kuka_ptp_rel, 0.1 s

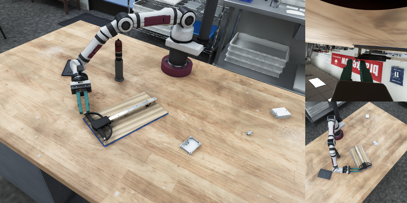R joints 38 85 52 56 91 18, 564 -146 803, 65 71 -26, -74 67 0, 15. Camera 1030 378 1448, -68 -33 -66, -50 86 8

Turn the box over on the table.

PTP_REL {A1 0.00, A2 -0.58, A3 0.56, A4 0.00, A5 0.00, A6 0.01}
